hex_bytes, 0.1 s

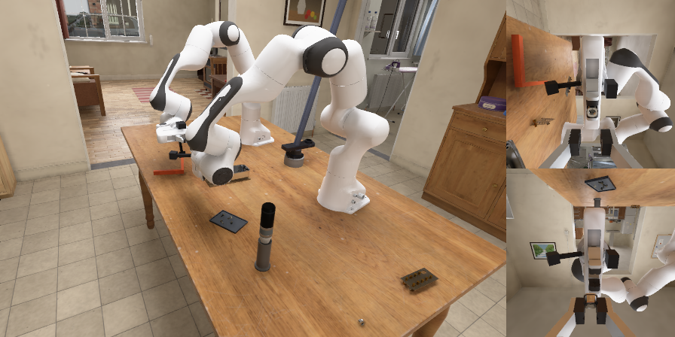R -240 430 1070, 50 0 -87, 87 0 50, 12. L -207 432 1025, -50 1 87, 0 -100 1, 21. Camera 630, 3 45 89, 100 -6 0

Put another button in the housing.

802803805800800800FFF800800800800800800BB9
